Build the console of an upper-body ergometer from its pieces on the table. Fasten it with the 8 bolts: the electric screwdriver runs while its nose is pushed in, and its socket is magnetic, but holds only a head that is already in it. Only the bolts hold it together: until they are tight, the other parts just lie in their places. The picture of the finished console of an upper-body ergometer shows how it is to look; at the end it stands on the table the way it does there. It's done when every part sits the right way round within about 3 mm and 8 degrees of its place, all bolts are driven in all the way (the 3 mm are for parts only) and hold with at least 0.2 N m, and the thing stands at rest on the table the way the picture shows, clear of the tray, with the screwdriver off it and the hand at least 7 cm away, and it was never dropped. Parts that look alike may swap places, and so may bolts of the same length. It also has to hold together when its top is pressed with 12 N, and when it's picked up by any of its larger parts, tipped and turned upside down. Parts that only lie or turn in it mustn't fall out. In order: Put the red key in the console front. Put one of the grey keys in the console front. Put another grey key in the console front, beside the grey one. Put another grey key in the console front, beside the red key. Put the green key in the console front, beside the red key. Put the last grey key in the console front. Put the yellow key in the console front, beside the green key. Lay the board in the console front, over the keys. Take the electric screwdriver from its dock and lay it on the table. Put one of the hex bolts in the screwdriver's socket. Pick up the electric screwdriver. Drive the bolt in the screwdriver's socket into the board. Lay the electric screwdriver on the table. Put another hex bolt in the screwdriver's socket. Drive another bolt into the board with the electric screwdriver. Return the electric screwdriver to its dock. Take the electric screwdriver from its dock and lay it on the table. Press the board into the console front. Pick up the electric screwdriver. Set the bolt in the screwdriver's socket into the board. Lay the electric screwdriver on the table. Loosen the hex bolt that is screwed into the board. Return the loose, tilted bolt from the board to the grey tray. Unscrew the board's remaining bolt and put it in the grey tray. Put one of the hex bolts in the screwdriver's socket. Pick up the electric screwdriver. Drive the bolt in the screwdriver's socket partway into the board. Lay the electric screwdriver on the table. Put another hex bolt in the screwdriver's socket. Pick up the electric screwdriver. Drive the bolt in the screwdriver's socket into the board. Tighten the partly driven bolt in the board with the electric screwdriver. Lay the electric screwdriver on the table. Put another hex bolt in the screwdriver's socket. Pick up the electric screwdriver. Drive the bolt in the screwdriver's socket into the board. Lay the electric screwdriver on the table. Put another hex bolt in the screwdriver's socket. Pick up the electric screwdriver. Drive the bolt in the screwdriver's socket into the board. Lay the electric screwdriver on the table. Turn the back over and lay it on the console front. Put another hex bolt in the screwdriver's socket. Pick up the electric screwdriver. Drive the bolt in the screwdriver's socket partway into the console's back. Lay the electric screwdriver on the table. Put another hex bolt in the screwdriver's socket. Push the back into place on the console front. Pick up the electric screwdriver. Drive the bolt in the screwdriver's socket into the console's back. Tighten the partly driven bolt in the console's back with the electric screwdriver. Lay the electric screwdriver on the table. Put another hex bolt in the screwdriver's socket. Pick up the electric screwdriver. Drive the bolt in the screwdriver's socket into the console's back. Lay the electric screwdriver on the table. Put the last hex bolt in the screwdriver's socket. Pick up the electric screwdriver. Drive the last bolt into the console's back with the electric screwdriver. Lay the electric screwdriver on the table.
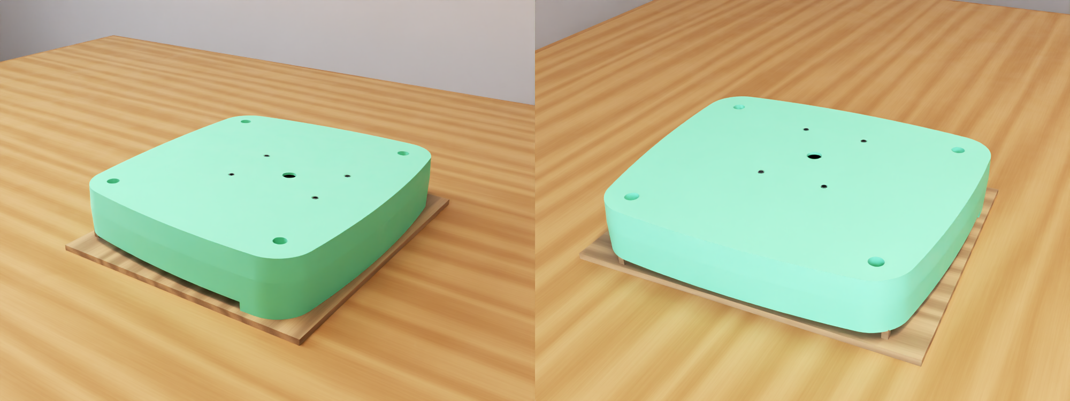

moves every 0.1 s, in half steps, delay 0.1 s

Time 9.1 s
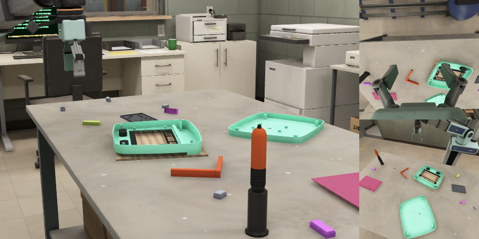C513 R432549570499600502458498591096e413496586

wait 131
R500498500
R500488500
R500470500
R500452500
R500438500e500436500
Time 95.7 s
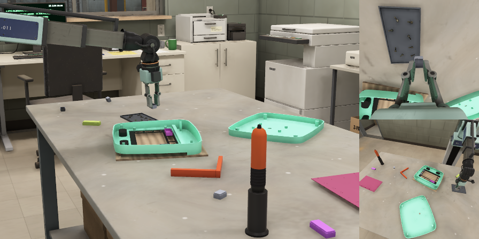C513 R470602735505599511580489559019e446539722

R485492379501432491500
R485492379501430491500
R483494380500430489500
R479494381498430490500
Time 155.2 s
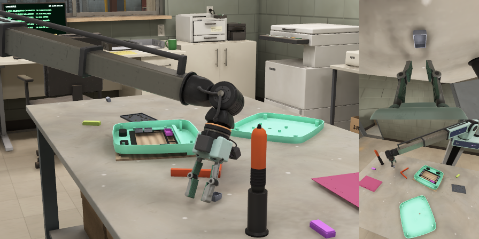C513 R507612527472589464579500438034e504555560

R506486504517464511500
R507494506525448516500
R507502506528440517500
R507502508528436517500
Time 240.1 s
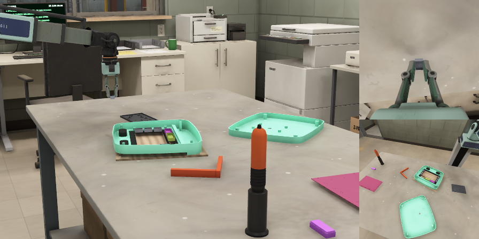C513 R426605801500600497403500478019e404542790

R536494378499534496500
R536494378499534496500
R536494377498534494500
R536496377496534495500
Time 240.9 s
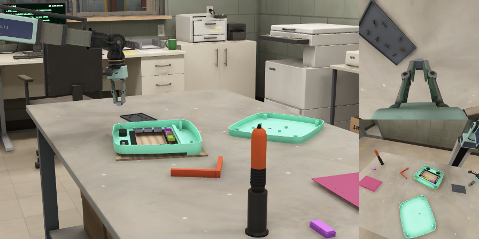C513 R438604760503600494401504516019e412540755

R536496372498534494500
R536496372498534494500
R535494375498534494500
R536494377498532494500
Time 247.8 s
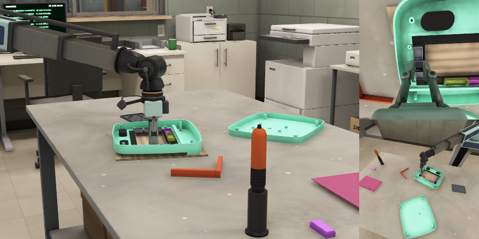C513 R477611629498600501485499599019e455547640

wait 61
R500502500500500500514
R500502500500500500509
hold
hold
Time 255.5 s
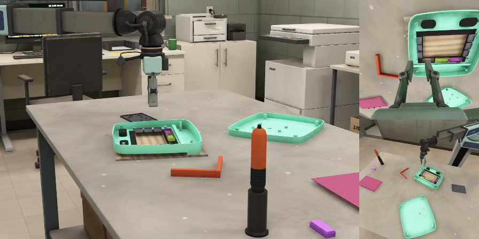C513 R477576628498600501485499599028e455517639

R500386500
R500406500
R501432502
R501462502
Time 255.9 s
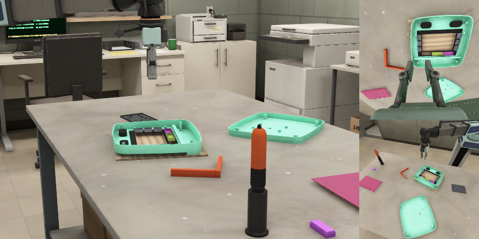C513 R477556628498600501484499599028e455499639

hold
hold
hold
hold
hold
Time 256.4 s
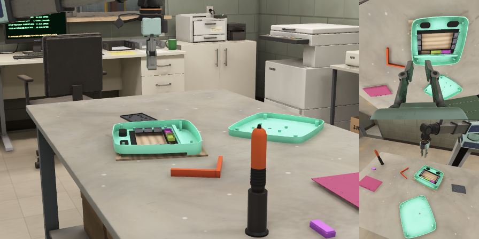C513 R477551629498600501484499599028e455495640

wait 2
B500496500
B500488500
B500480500
B500472500
B500465500
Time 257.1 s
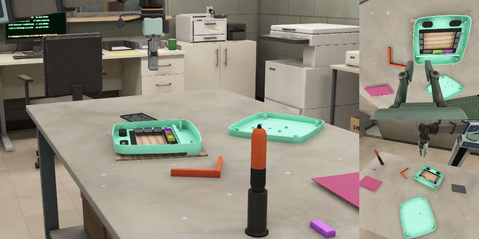C513 R479551624498600501484499599028e456495635

B500458501
B500452501
B500447500
B500442500
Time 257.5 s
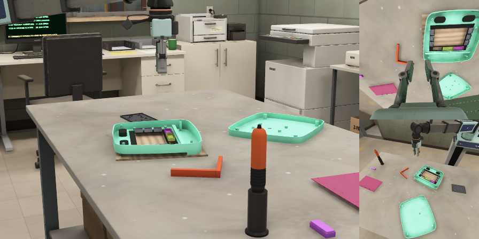C513 R485551611498600501484499599028e464495620

B500438501
B500434501
B499431500
B499429500
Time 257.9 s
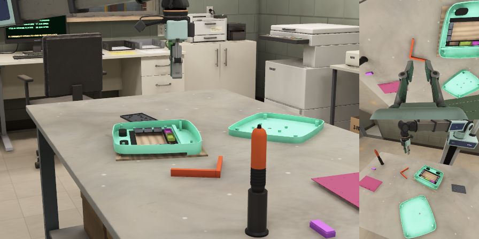C513 R496551584498600501484499599028e474495595

B500429501
B500429501
B499430500
B499432500
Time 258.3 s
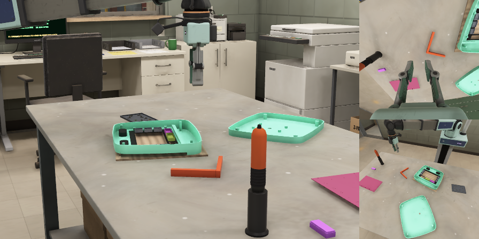C513 R509551556498600501484499599028e487495567

B500434501
B500438501
B499442500
B499447500
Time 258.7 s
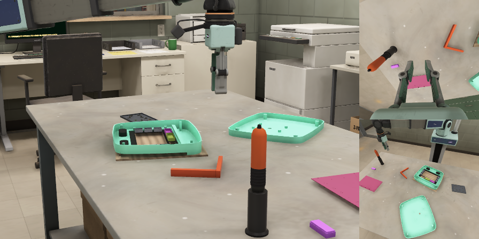C513 R520552530498600501484499599028e498495541

B500452500
B500459501
B500466501
R498498501 B500473500
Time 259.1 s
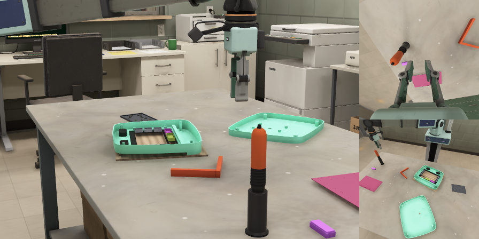C513 R529552510498600501484499599028e507495521

B499480500
B500488500
hold
hold
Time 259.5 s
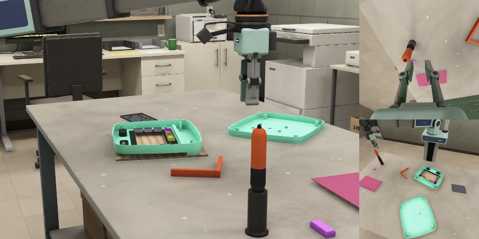C513 R532551502498600501484499599028e510495513

hold
hold
hold
hold
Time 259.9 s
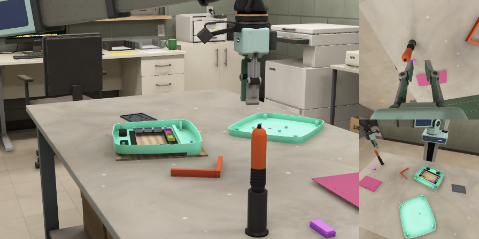C513 R532551502498600501484499599028e510495513

hold
hold
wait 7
R502500499500500500506
R514500497500498504500
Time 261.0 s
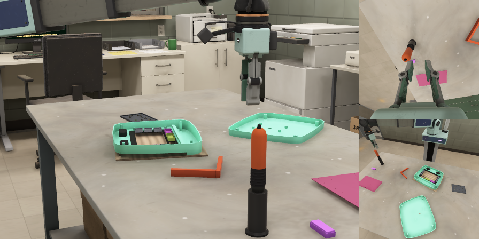C513 R532551502498600501484499599028e510495513

R531500492498496511515
R562500482495490521500
R589500474493486531511
R609502470490482536500
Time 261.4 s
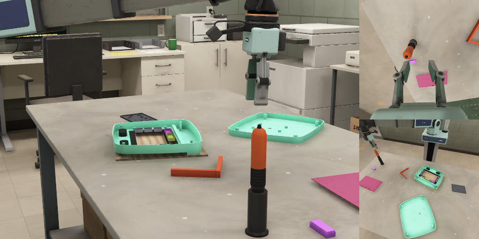C513 R537551501493600500481499598046e518495512

R615506470491482538507
R606516474490484536500
R592530477493486533503
R573554484493488526500
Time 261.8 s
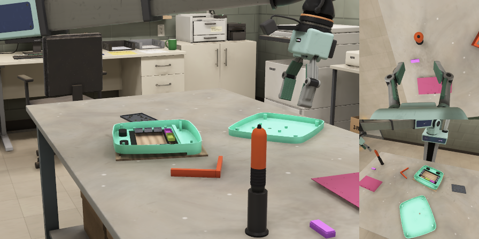C513 R555552496472596492471499596069e548498510

R558572488495490519500
R535592491496494512500
R519608493498496507500
R507618495
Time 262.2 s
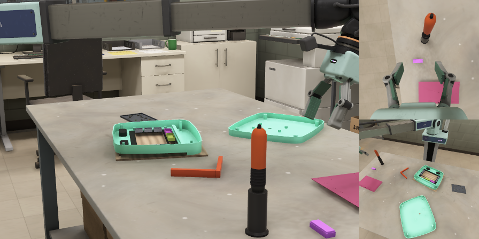C513 R566563493460591487465498594074e566510510

R503624497
R502628499
R503630501
R501620504
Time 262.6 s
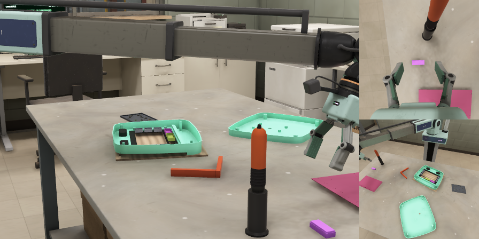C513 R567584492458590487465498594073e567530510

R501606504
R501584502
R500564500
R500540500
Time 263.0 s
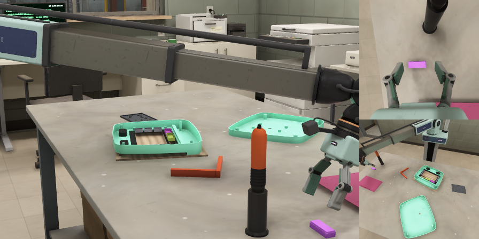C513 R567603493458590487465498594074e568547510

hold
hold
hold
hold
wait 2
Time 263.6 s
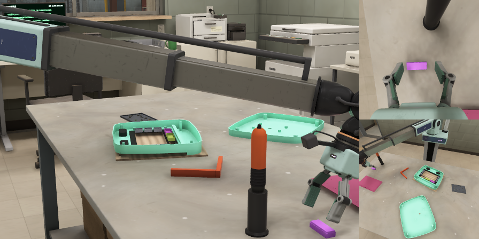C513 R567608493459590487465498594074e568551510

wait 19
R500500500500498500503
R500500500500492500503
R499500498500482500494
R501500497500466500500
R500500496500450500487
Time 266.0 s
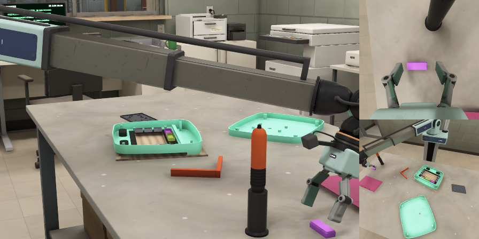C513 R567608492460590484459498591070e567551511

R500500496501438502500
R500498496501434502495
R502498495500432500500
R500498496500430500495
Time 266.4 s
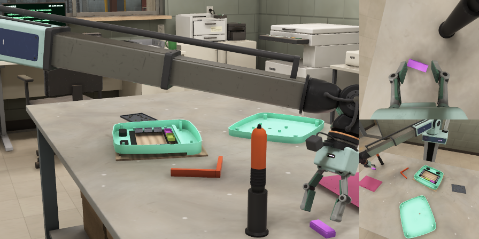C513 R568608491468590471429497571059e563551516

R500498496498430501500
R501498497498430501496
R503498497500432500500
R503498497500432500495
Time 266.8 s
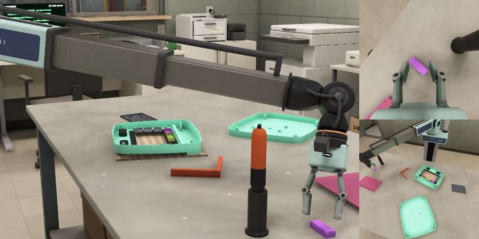C513 R569608491482590460407498536049e555551521

R503500497500430500500
R501500497500430500496
R501500497500432500500
R501498497500438500500
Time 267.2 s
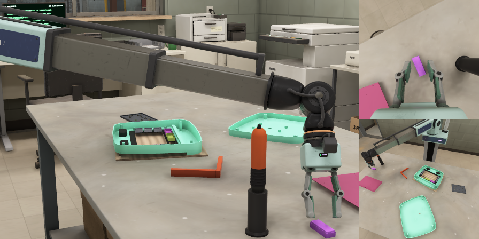C513 R571608490498590457400498500040e546551523

R501498497500448500500
R500498500500462500500
R500498500500478500500
R500500500500490500503
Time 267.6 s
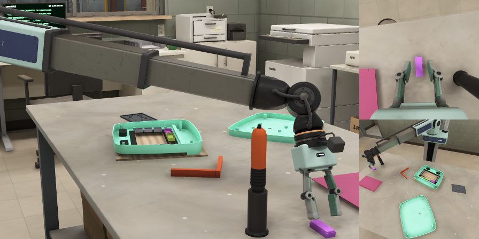C513 R571608491513590459406498466040e538550522

hold
hold
R500500500500500500494
hold
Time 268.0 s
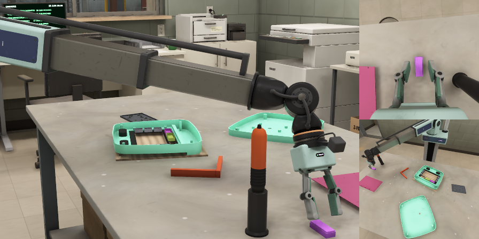C513 R571608491514590459407498464043e537550522

hold
hold
hold
hold
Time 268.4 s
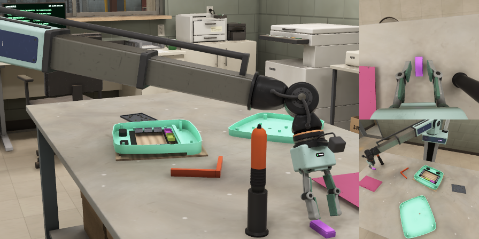C513 R571608491514590459407498464038e537550522

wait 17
R500508500500502500500
R501520502500504500500
R501530502
R500532500
R498528501
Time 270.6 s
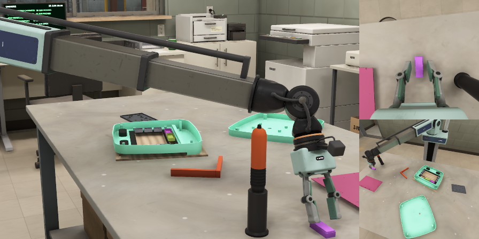C513 R571609491513590459406498465038e538552522

R498522501
R500514500
R500506500
hold
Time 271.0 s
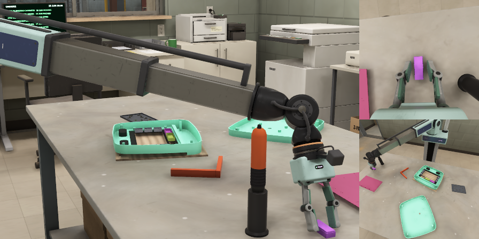C513 R571614491513590459406498465038e538556522

R500500500500500500462
hold
hold
hold
hold
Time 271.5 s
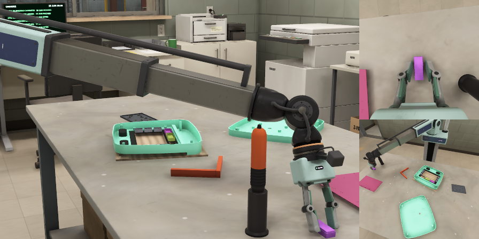C513 R571615491513590459406498465032e538556522

hold
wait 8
R497500503
R495498508
R488498520
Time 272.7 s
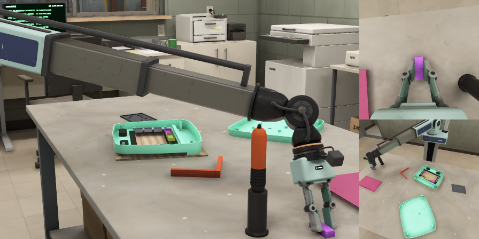C513 R571615491513590459406498465020e538556522

R482498531
R476498544
R469500553
R464502561
